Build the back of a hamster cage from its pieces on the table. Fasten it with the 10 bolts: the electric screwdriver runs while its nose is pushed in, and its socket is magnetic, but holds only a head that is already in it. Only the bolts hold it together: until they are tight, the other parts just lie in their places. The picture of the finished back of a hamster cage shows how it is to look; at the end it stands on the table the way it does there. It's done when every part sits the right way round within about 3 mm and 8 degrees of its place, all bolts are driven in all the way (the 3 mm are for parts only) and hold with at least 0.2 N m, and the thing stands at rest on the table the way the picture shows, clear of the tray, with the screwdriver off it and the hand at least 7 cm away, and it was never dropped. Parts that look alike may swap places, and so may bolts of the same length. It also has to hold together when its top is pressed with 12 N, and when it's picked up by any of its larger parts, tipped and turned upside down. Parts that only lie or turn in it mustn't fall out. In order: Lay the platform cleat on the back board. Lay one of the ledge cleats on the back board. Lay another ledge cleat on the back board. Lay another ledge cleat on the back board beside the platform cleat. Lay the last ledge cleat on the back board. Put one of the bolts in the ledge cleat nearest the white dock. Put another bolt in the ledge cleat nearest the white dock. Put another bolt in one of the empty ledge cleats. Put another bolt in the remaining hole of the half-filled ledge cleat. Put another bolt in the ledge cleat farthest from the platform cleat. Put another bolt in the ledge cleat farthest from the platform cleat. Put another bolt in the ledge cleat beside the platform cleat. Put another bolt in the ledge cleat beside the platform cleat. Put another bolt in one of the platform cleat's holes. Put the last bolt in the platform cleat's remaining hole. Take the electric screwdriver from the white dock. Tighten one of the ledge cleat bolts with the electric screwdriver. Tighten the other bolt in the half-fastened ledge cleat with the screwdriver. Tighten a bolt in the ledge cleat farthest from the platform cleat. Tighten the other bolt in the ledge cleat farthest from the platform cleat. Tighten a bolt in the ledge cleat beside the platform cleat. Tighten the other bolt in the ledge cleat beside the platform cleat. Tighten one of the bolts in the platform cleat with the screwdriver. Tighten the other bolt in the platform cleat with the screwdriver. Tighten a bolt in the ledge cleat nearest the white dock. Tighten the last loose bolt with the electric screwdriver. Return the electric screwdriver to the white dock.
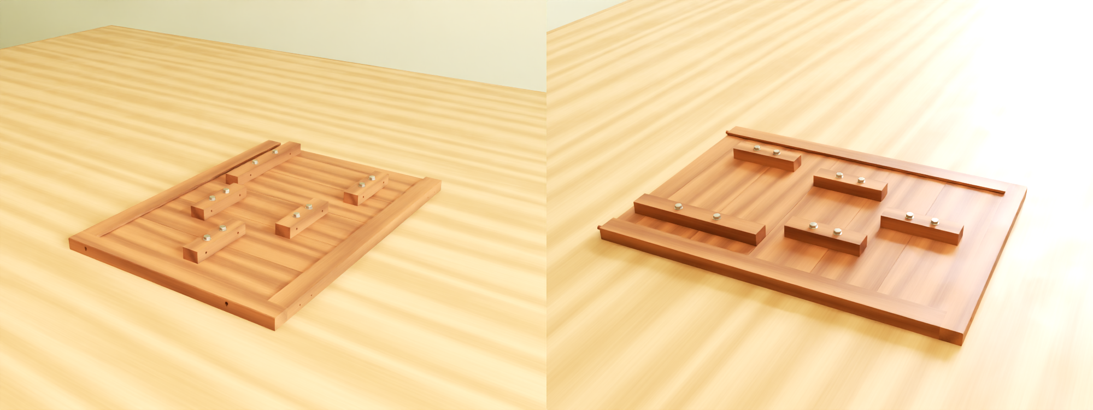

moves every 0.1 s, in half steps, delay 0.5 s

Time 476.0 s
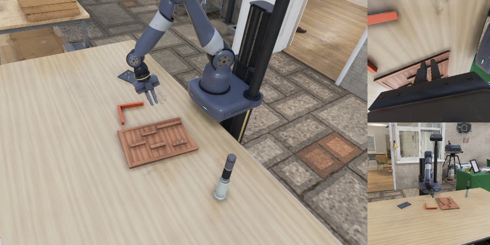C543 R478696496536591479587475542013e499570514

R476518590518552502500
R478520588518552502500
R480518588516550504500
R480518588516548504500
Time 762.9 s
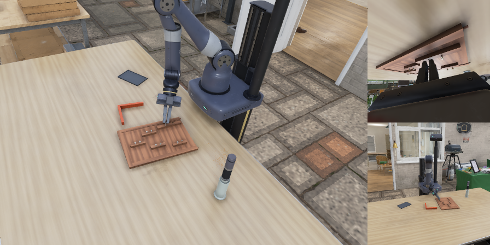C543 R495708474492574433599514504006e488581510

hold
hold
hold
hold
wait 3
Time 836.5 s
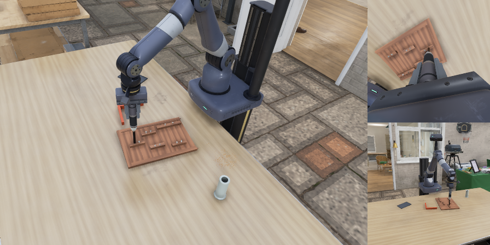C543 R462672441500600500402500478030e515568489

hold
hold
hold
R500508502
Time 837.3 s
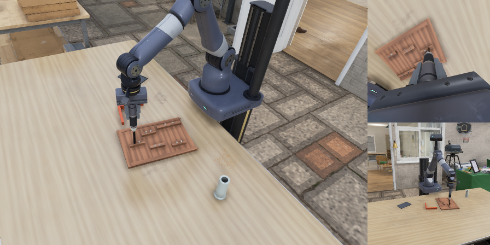C543 R462673441500600500402500478030e515568489

R502508502
hold
hold
hold
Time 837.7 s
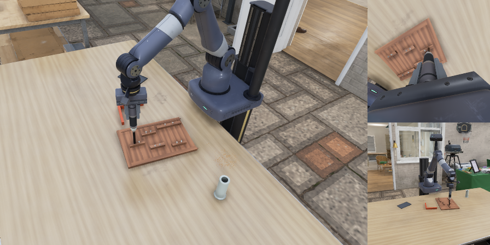C543 R462673441500600500402500478030e514568489

hold
hold
hold
R502508502
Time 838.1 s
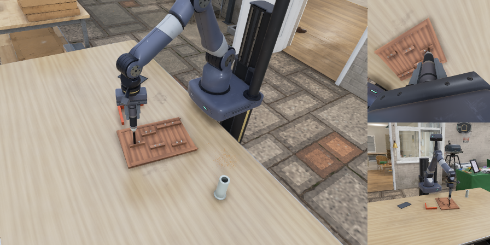C543 R462673441500600500402500478030e514568489

hold
hold
hold
hold
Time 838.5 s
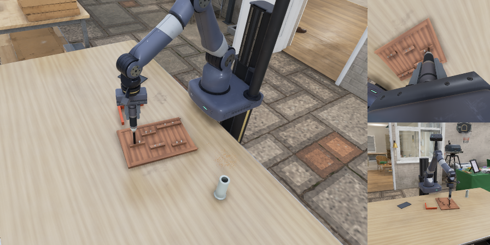C543 R462673441500600500402500478030e514568489

hold
R502508502
hold
hold
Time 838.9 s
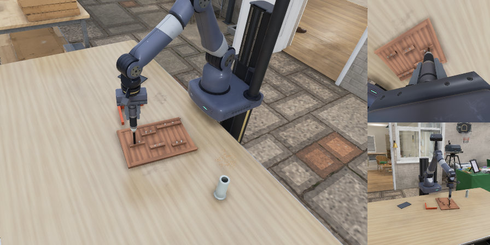C543 R462673441500600500402500478030e514568489

hold
hold
R500508502
hold
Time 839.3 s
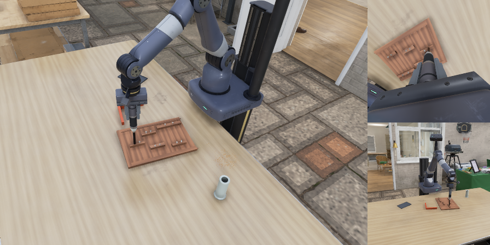C543 R462674441500600500402500478030e514568489

hold
hold
hold
R502508502
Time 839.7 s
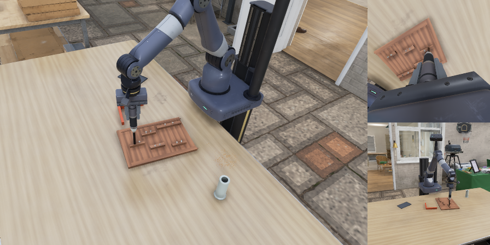C543 R462674441500600500402500478030e514568489

hold
hold
hold
hold
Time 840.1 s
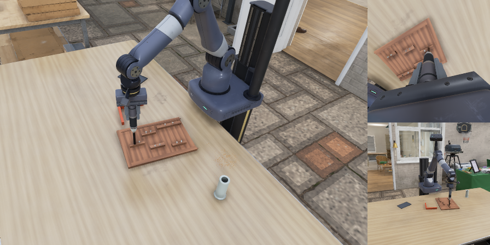C543 R462674441500600500402500478030e514569489

hold
hold
hold
hold
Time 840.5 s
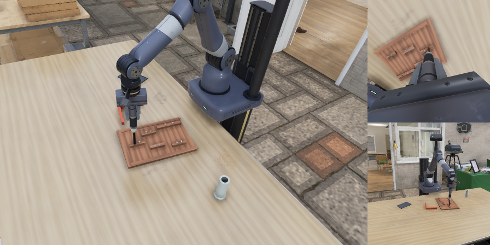C543 R462674441500600500402500478030e514569489

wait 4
R506502503499500504500
R512498502501500510500
R524498501502500518500
R534500501501500526500
R542504502502500533500
R546508500501500534500
R548510500502500533500
R544512500500500528500
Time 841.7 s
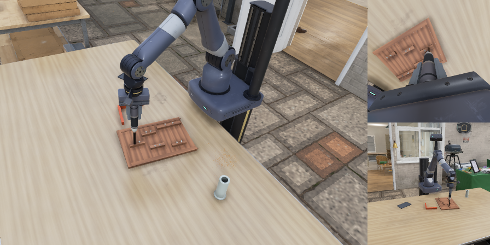C543 R464674441495600500403495478030e516567489

R538510501501500522500
R528506502500500516500
R516498502499500508500
R506490503
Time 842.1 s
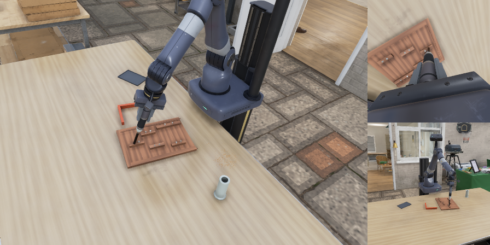C543 R475675441466594501408467478030e529562490

R498480502501500494500
R490472501500500486500
R477468503499500476500
R467470504498500469500
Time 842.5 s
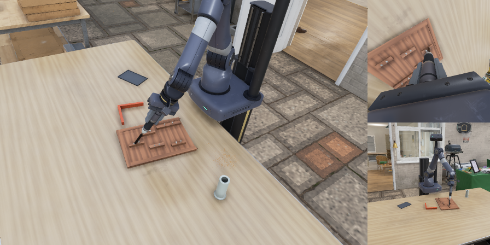C543 R481677441455589501413456478030e534561489

R461478503499500466500
R461484503499500466500
R465490503498500469500
R471494502499500474500
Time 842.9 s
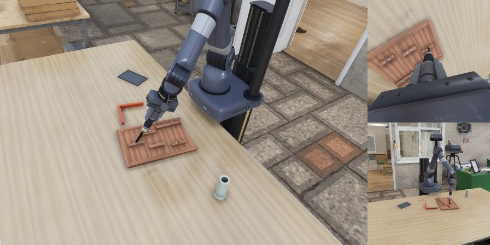C543 R479673441461592501410463478030e534560491

R480498501498500482500
R488498502500500488500
hold
R498498502
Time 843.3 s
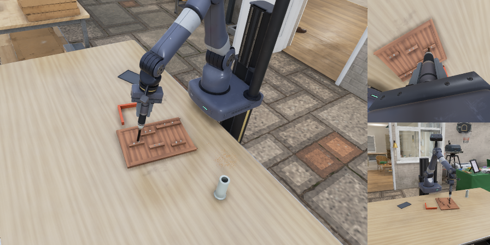C543 R471668441486599500403487478030e526561493

hold
hold
hold
hold
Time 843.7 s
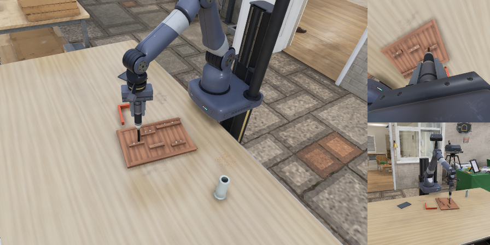C543 R467668441500600500402500478030e519565491

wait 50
R501498504
R501500508
R500502512
R500504512
R499504510
R499504506
R502504502
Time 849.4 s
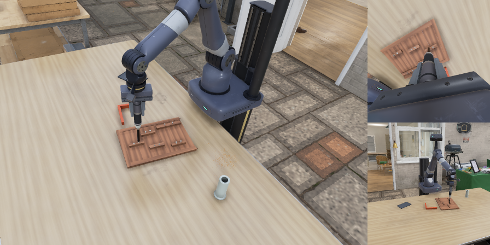C543 R467669441500600500402500478030e519565491

R502506502
R502508502
R502508502
R500508502
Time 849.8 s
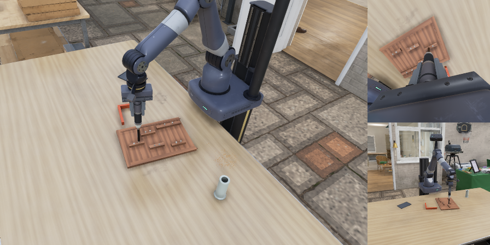C543 R467670443500600500402500478030e519565492

hold
R500508502
hold
R502508502
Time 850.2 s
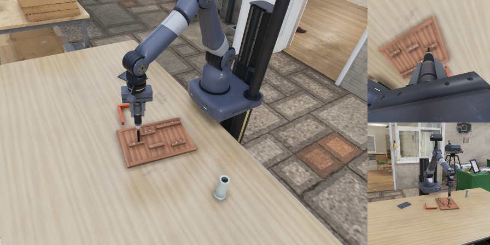C543 R467672443500600500402500478030e518565491

R502508502498500500500
hold
hold
hold
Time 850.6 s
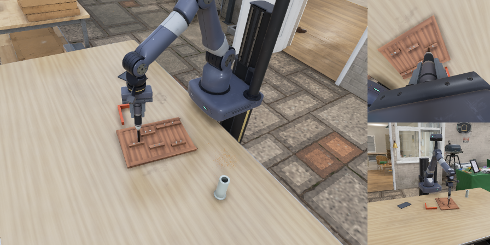C543 R467672443500600500402500478030e518566491

hold
hold
hold
hold
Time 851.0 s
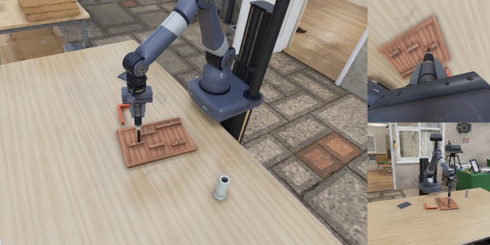C543 R467673443500600500402499478030e518566491

R500508500
hold
hold
hold
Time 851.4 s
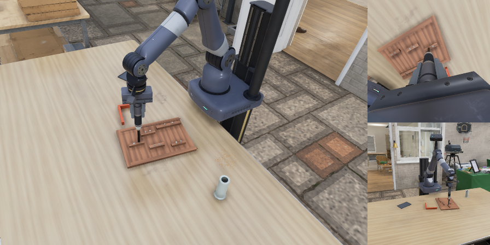C543 R467673443500600500402500478030e518566491

hold
hold
hold
R502506500
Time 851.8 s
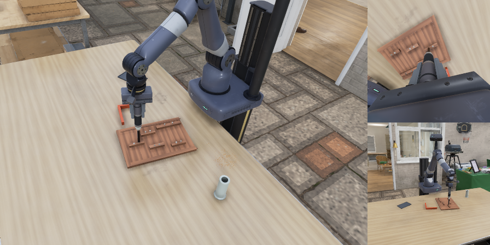C543 R467673443500600500402500478030e517566491

hold
hold
R500508502
hold
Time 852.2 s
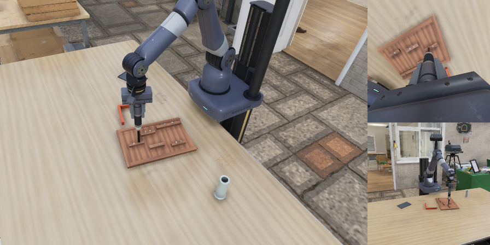C543 R467673443500600500402500478030e517566491

hold
R502506500500500500500
hold
hold
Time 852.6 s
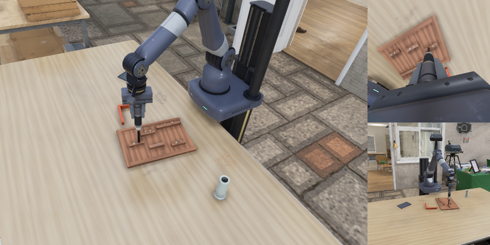C543 R467673443500600500402500478030e517566491

hold
hold
hold
R502508502
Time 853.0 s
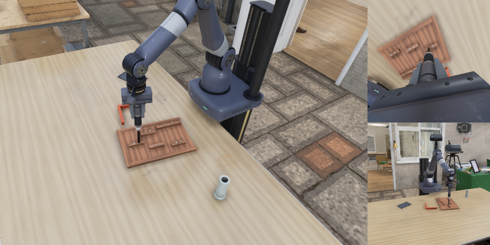C543 R467674443500600500402500478030e517566491

hold
hold
hold
hold
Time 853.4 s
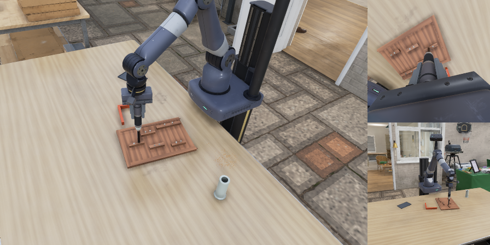C543 R467674443500600500402500478030e517566490

hold
R502508500
hold
hold
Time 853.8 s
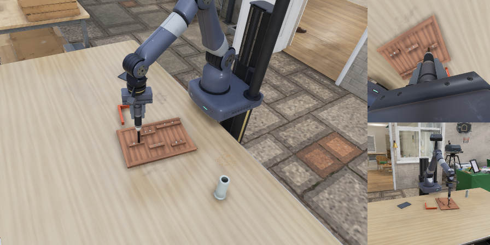C543 R467674443500600500402500478030e517566491

hold
hold
hold
hold
